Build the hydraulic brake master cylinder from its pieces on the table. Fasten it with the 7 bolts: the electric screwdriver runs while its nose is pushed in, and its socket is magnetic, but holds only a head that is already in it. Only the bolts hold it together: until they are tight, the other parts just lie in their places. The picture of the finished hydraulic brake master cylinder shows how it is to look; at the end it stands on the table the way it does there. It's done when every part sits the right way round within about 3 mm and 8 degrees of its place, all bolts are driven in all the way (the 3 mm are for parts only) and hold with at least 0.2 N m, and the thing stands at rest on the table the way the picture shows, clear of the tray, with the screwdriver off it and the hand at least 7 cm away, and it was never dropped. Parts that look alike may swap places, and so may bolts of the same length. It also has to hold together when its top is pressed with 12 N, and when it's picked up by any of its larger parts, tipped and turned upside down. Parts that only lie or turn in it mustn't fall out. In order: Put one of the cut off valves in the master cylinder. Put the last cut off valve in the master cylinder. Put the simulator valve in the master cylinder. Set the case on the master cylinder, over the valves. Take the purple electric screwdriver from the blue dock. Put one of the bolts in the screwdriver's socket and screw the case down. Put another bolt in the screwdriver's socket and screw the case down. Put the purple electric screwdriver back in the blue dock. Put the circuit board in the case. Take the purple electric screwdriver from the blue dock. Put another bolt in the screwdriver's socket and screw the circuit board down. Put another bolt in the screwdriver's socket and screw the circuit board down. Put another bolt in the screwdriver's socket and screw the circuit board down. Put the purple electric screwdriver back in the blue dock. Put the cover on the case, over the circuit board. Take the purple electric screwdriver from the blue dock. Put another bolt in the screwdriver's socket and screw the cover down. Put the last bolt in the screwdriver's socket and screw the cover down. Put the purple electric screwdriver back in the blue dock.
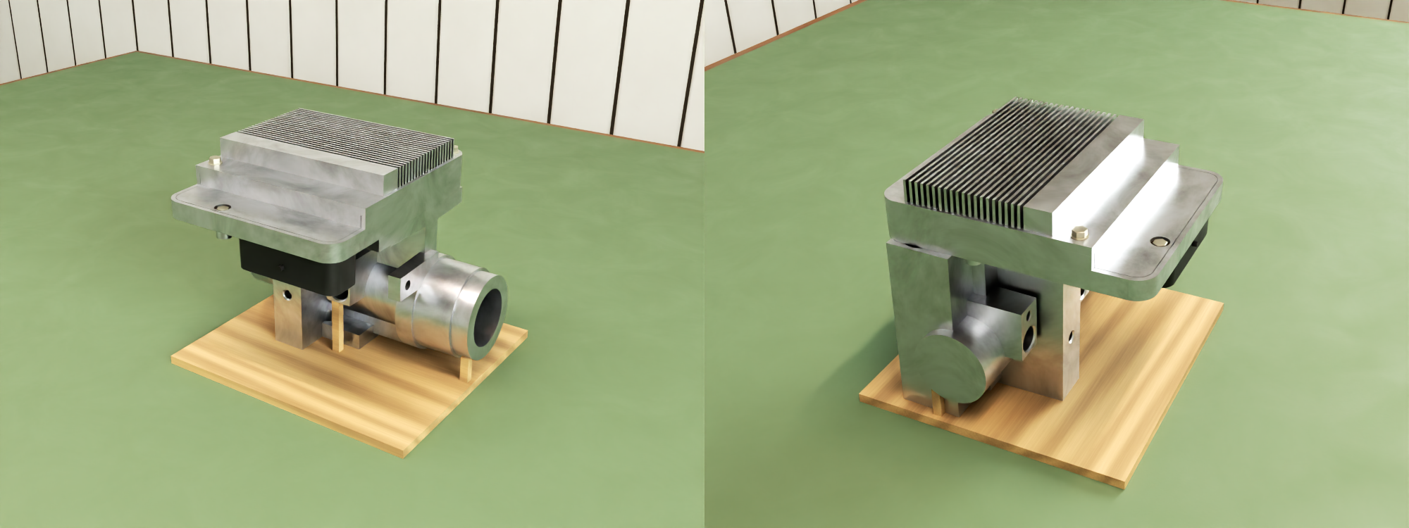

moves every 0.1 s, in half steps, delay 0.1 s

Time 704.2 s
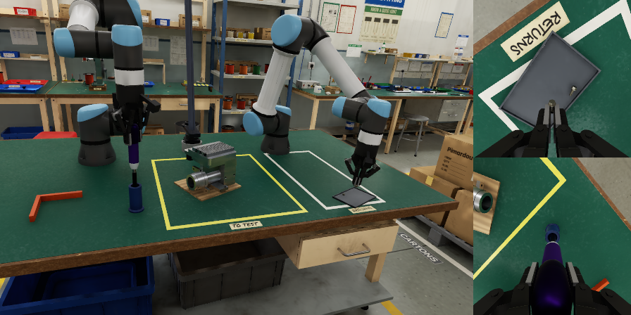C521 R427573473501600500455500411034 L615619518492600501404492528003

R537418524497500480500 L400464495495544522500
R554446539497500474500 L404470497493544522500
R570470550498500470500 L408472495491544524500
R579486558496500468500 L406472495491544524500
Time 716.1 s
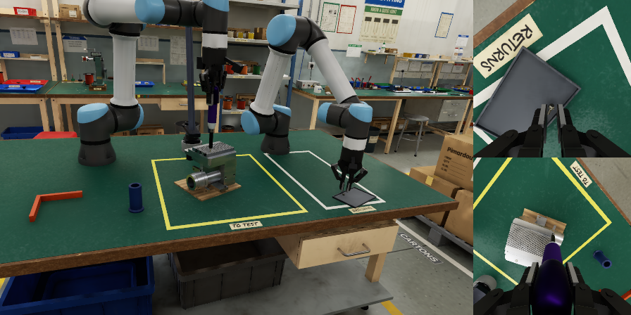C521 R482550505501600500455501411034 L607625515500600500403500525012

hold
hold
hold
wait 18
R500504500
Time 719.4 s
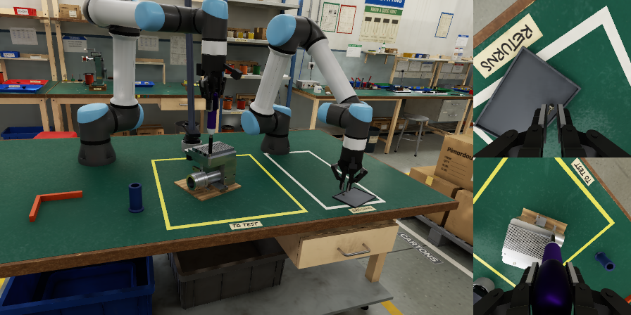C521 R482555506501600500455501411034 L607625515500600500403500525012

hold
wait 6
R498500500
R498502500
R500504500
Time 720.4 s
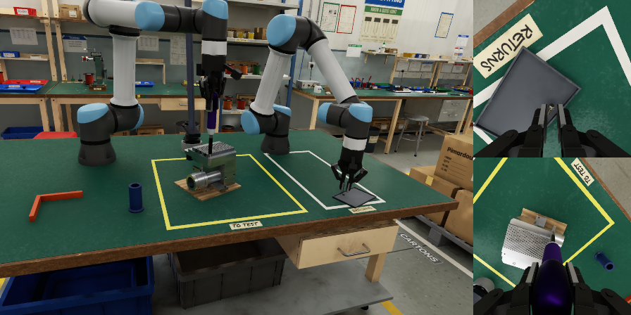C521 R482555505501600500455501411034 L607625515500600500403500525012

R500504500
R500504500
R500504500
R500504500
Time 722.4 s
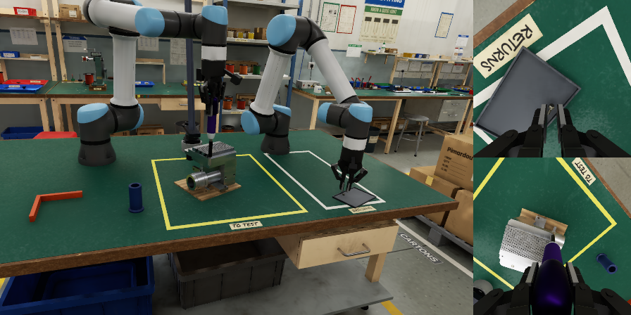C521 R482559505501600500455501411034 L607625515500600500403500525012

hold
R500508500
R498510500
hold
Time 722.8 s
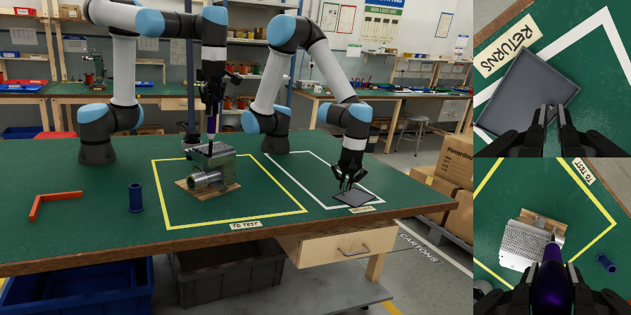C521 R482559505501600500455501411034 L607625515500600500403500525012

hold
R500510500
hold
R500510500
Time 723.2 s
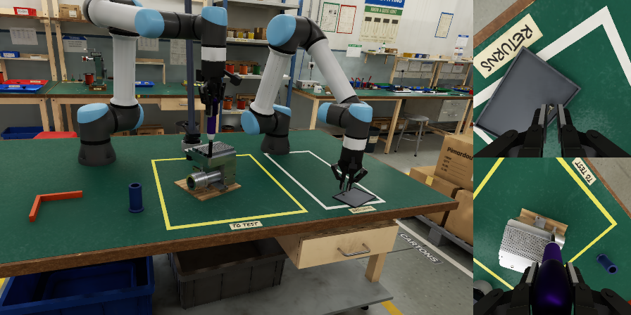C521 R482559505501600500455501411034 L607625515500600500403500525012

hold
hold
R500510500
hold
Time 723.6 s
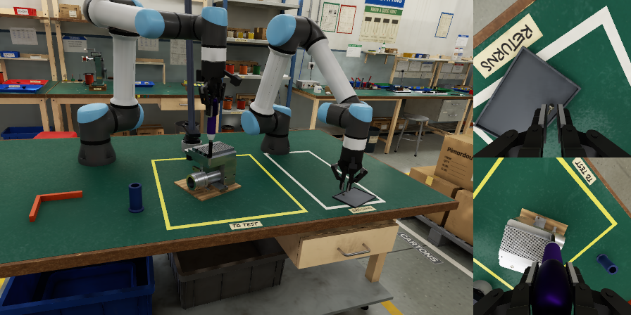C521 R482560505501600500455501411034 L607625515500600500403500525012

hold
hold
R500510500
hold
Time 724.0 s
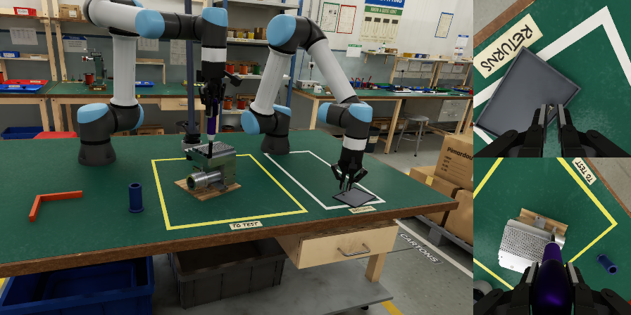C521 R482560505501600500455501411034 L607625515500600500403500525012

hold
hold
R498510500
hold
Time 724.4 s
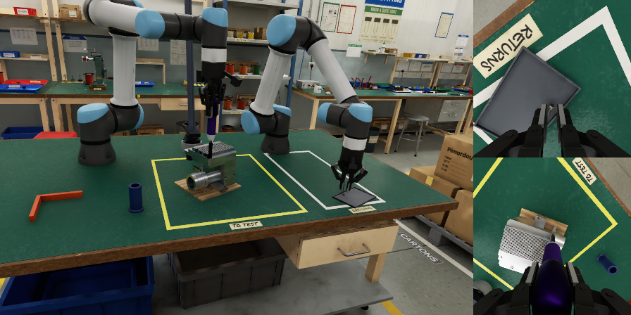C521 R482560505501600500455501411034 L607625515500600500403500525012

hold
R500510502
hold
R500512500
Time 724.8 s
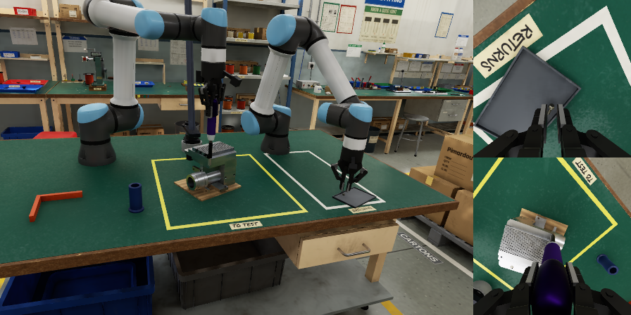C521 R482560505501600500455501411034 L607625515500600500403500525012

hold
hold
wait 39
L502502500
L502512498
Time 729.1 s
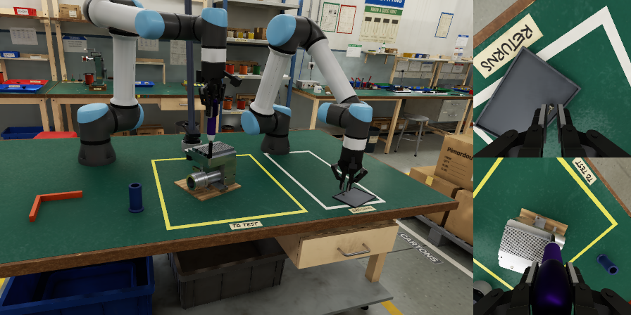C521 R482560505501600500455501411034 L607625515500600500403500525012

L502522496
L502518498
hold
hold
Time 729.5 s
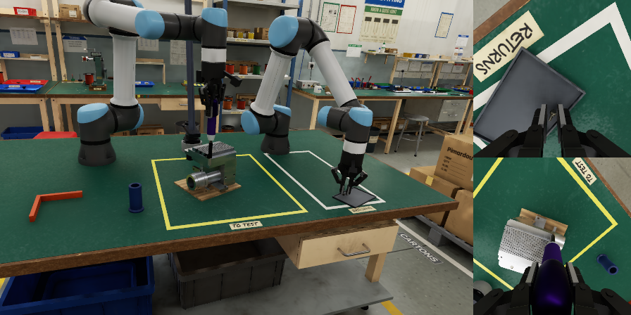C521 R482560505501600500455501411034 L607628515500600500403500525012

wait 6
L500500502
hold
hold
hold
hold
hold
L500504500
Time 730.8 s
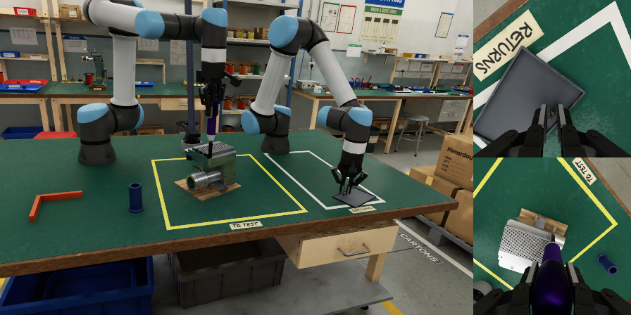C521 R482560505501600500455501411034 L607628515500600500403500525012

L500506500
L500508500
L500506500
hold
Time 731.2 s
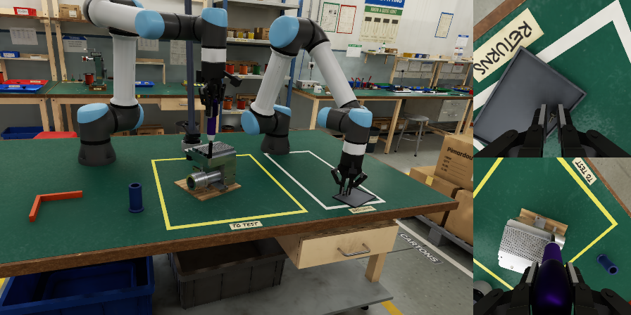C521 R482560505501600500455501411034 L607630515500600500403500525012

hold
L500500500500500500496
hold
hold
hold
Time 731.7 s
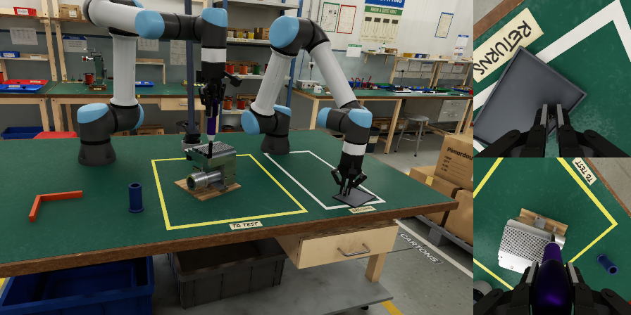C521 R482560505501600500455501411034 L607630515500600500403500525008

L500502500500500500497
L500502500500500500507
hold
hold
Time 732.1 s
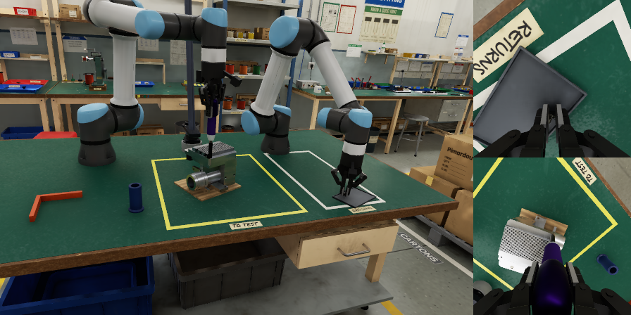C521 R482560505501600500455501411034 L607630515500600500403500525008

hold
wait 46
L504500496
L509498488
L511498487
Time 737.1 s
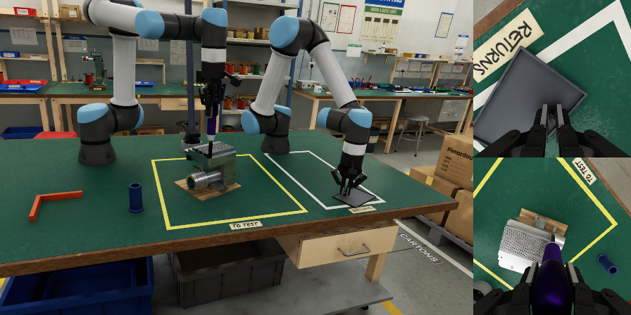C521 R482560505501600500455501411034 L608630515500600500403500525008

L511502487500500500514
L508504492498500500505
hold
L500500500500500500500
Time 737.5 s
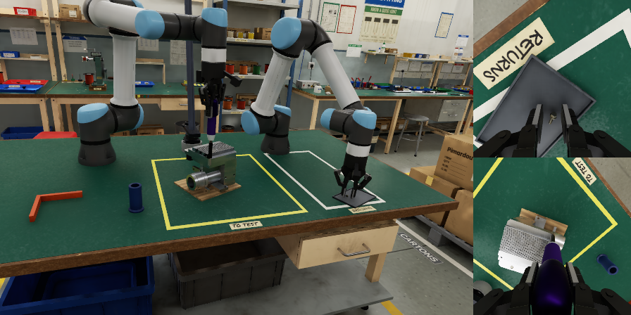C521 R482560505501600500455501411034 L610630512500600500403500525015

hold
hold
L500500500
L502500504500510500500
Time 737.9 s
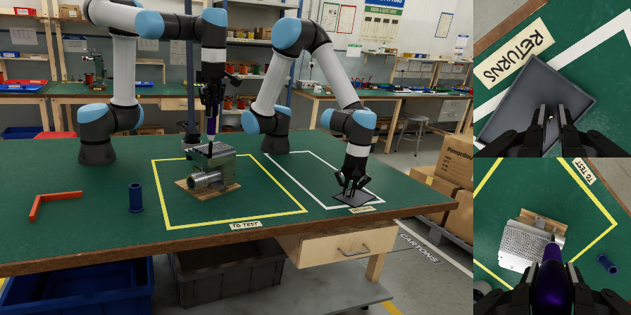C521 R482560505501600500455501411034 L610630512500600500403500525013

L503500510500522500500
L505500514500528500500
L507500516500530500500
L507500514500528500500
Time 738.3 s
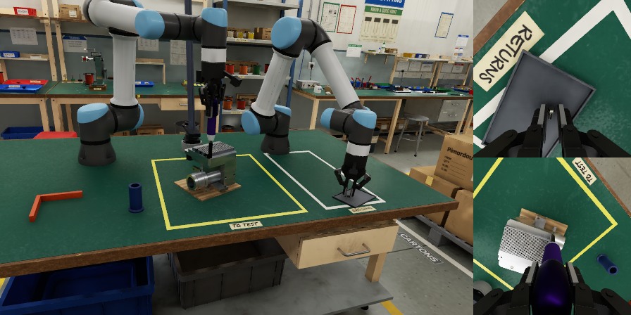C521 R482560505501600500455501411034 L611630515500600500409500540013

L507500512500526500500
L506500506500516500500
L504500502500506500500
hold
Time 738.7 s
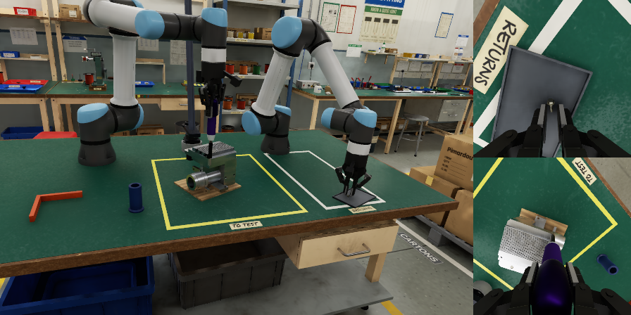C521 R482560505501600500455501411034 L612630517500600500416500554013

hold
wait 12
L500500500500500500503
L500502500500494500503
L500502500500488500494
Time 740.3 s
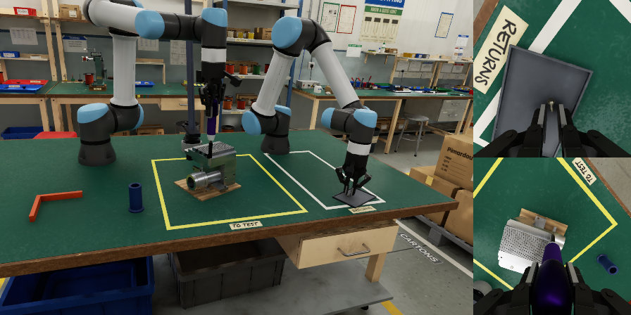C521 R482560505501600500455501411034 L612630517500600500416500554014

L500502500500490500500
hold
hold
hold
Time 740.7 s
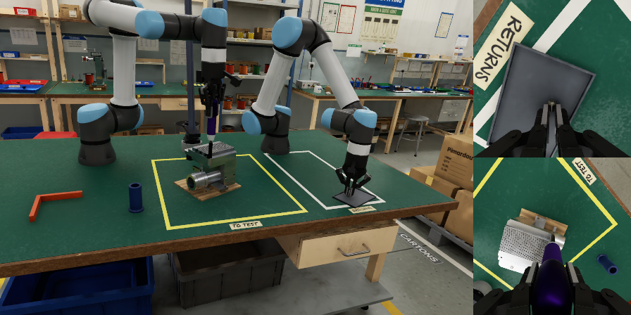C521 R482560505501600500455501411034 L612630517500600500413500549007

L500500498
L498500496
L498500496
L498500496
L498502498
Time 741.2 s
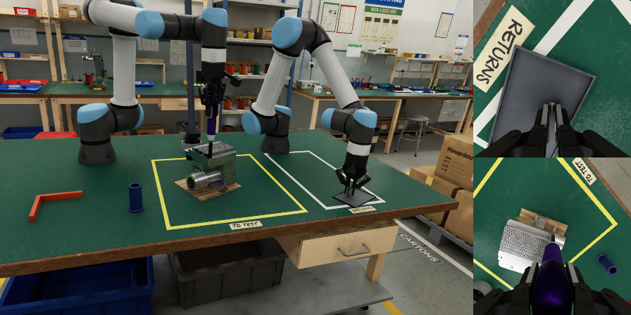C521 R482560505501600500455501411034 L612630516500600500413500549007

L500506500
L500504502500500500493
hold
hold
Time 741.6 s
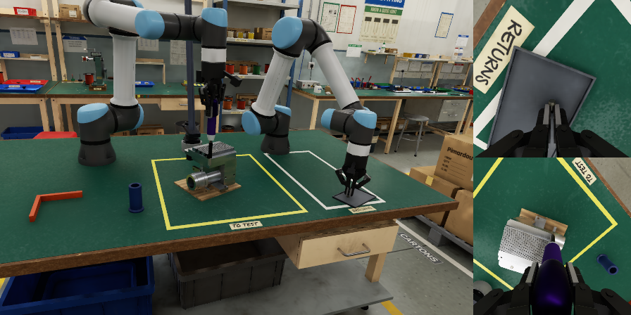C521 R482560505501600500455501411034 L612631516500600500413500549003

hold
L500502500
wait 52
R500506500 L500498500
R498486502 L498478500500502500500
R500466504500500496500 L490456499500506502500
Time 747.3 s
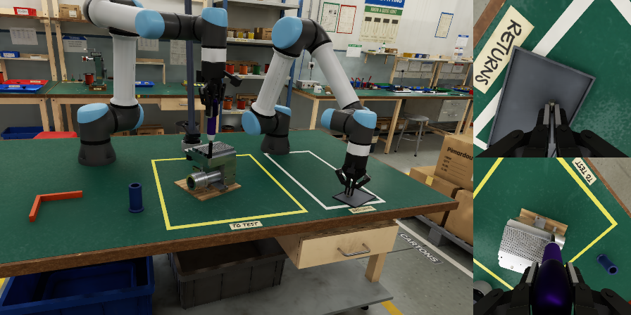C521 R482560505501600500455501411034 L612630516500600500413500549003

R503456510499500482500 L460446498501516510500
R511456517496500466500 L430450496503528518500
R515476525493500450500 L414458496501534520500
R517500529493500442500 L410464495499534522500
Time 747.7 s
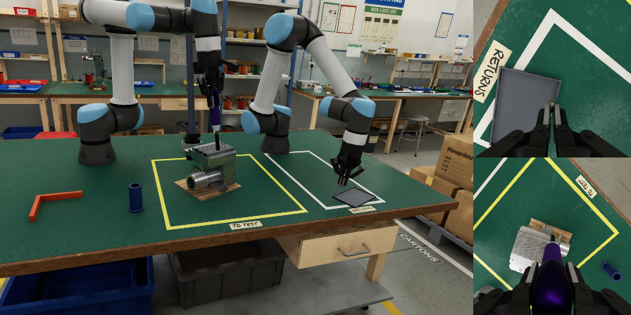C521 R483552508519598498456507411034 L601619515492600501422493562003

R516512531493500440500 L412466498497536524500
R518514531493500440500 L410464499495536526500
R523518527493500444500 L412464500495536526500
R527524523495500450500 L410462499493536526500
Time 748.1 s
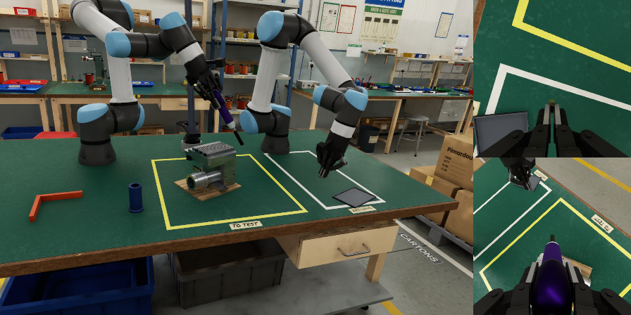C521 R487554514559580493462521410034 L582612515476597502443484580003

R529528515496498468500 L408462497493536526500
R526524503 L410464495491534526500
R516516499 L406464495489534527500
L406466493487534527500
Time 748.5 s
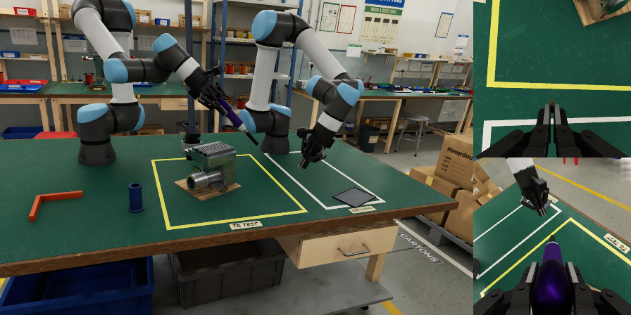C521 R493560517573568492467525409034 L562604515460592504469482594003

L408466493485534527500
L410464495485532527500
R500498500500500498500 L412466496483530525500
L418472496483526523500
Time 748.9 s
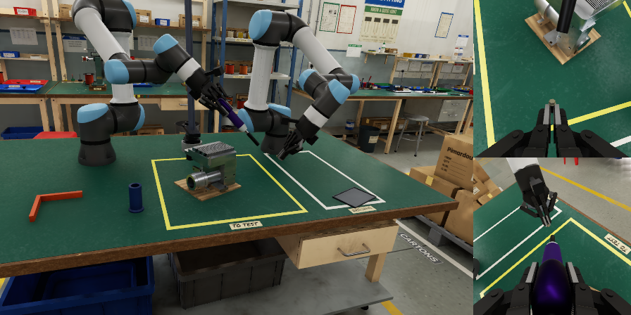C521 R493560517573567492467525409034 L542596513446584506496490599003

L434478497487522519500
L454484498491514516500
L476492499494508510500
L492498500
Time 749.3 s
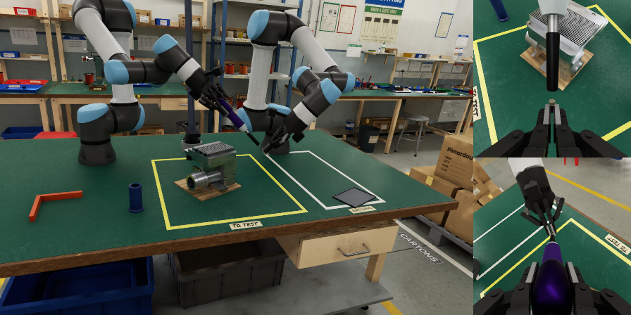C521 R493560517574567492467525409034 L529592513437577507511499599003

hold
hold
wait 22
R500502500
R504506498
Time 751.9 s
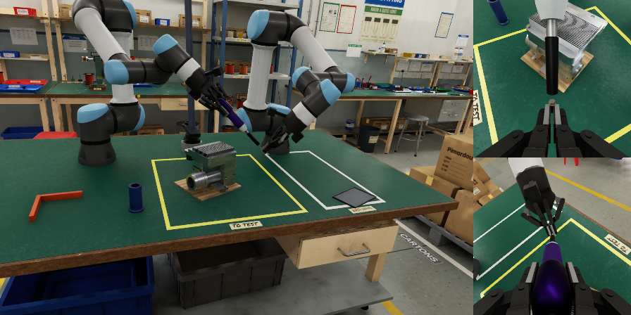C521 R493560517574567492467525409034 L529592513436577507512500599003

R506510498
R506508500 L500498500
R504506500
R504506500
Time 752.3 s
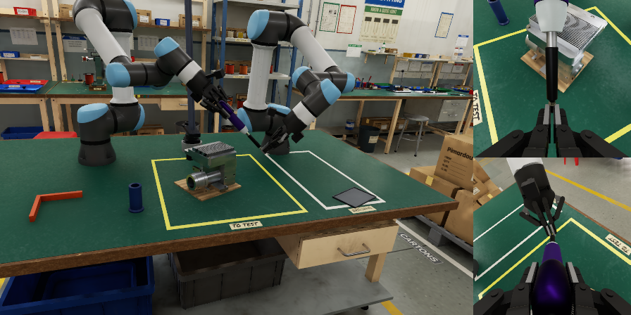C521 R495562517574567492467525409034 L529591513436577507511500599003

R506506498
R508504498
R510506499
R510508499 L498498500
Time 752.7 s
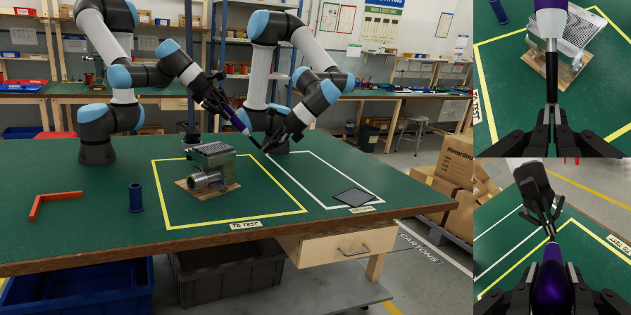C521 R496563517574567492467525409034 L529592513437577507512500599003

hold
hold
R504504500
hold
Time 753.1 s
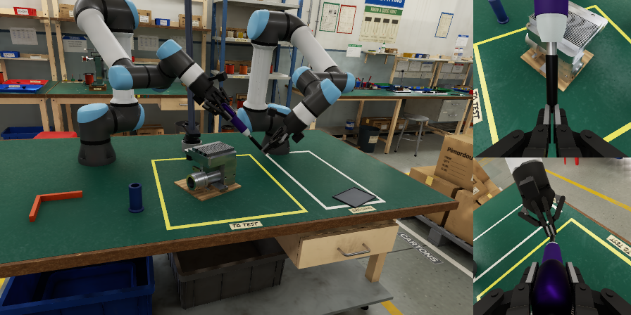C521 R496564516574567492467525409034 L529592513437577507511500599002

R500502500
R496496500
R496496500
hold
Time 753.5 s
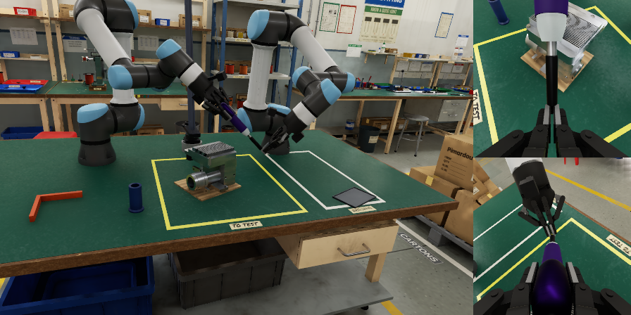C521 R496563516574567492467525409034 L529592513436577507511500599003

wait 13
L500500500500500500514
L500500500500500500505
hold
hold
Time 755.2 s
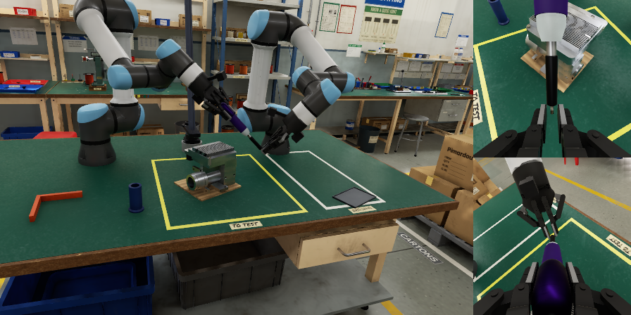C521 R496563516574567492467525409034 L529592513436577507511500599021

hold
hold
R492492504500500500500 L506494502498504498500
R478476509502500504500 L522478505490510495500
R469460522503502516500 L538466510480522491500
